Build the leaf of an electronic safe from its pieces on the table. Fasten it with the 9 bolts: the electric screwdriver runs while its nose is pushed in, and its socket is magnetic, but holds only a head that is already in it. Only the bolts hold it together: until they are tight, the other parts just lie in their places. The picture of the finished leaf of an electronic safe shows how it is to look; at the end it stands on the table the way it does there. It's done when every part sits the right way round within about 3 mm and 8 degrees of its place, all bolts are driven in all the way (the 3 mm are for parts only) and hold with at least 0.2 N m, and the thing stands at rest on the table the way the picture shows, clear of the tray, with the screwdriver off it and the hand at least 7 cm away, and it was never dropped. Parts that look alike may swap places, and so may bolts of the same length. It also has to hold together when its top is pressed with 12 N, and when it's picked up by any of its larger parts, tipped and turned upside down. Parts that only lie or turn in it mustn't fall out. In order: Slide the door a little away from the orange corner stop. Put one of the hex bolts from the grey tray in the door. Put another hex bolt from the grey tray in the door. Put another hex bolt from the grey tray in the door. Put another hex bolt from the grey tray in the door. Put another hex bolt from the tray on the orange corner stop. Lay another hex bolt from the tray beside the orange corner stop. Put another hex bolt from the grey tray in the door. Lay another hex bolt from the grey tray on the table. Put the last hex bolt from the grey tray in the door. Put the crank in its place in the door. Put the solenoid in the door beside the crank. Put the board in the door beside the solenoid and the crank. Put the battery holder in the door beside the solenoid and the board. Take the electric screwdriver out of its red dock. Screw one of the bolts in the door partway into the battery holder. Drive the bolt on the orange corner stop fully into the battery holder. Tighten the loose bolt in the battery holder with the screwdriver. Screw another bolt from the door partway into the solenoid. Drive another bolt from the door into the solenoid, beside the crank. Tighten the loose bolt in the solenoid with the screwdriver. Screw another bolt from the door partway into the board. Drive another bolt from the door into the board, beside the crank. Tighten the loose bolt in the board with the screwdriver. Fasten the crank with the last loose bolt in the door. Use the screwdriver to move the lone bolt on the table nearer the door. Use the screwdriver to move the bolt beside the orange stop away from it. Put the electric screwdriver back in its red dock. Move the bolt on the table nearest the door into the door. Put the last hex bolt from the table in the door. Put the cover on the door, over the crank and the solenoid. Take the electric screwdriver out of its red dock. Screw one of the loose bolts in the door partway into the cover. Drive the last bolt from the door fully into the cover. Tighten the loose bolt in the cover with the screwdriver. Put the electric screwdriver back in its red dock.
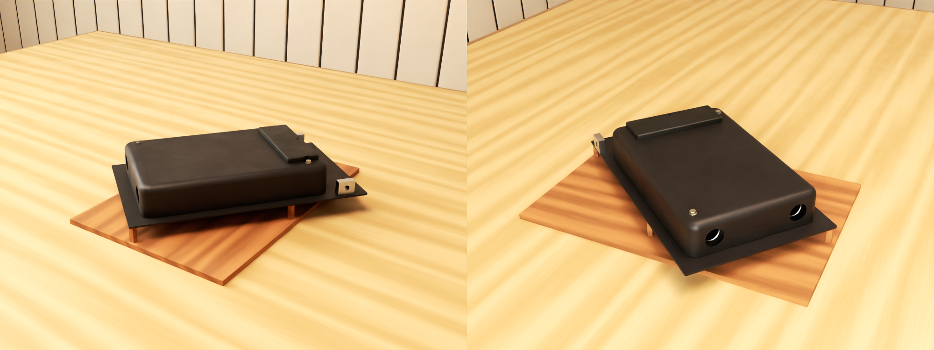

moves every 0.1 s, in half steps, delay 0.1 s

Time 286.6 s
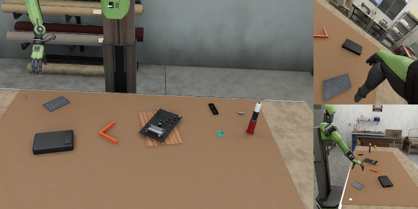C537 R334732637500600501501501400096t515488623i521606624m504606625r487607622e316624700

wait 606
Rt501504501m500498500
Rt506520504i502502499m500481498r500488502
Rt514557497i505503498m501443478r501458495
Rt514572483i507504498m501439450r502432461
Rt510563472i506505497m501461448r502449442
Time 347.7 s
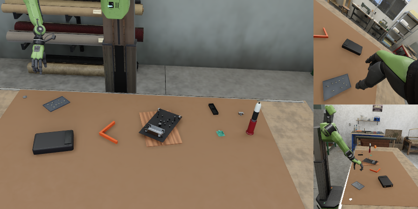C537 R334732637500600501501501400041t525527626i524605625m504562613r488574620e316624700

Rt505532479i503505497m500490467r502479447
Rt502514485i501505497m500500486
Rt501506492m500501493r500501492
Rt500505493i501504497r500501498
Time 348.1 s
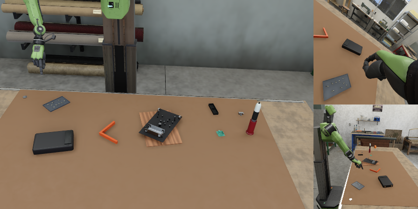C537 R334732637500600501501501400000t532574599i528606624m505540567r490537560e316624700

Rt500503497i501504497
Rr500500499
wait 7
B500500501
R504498498 B500500506
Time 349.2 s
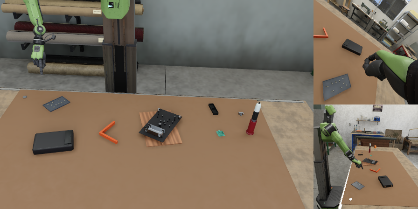C537 R334732637500600501501501400000t532578595i528606624m505540564r490538558e316624700

R511494493502498500500 B500500514
R521490486502494500500 B500500524
R530488481504494502500 B500500532
R535488480504494502500 B500500540
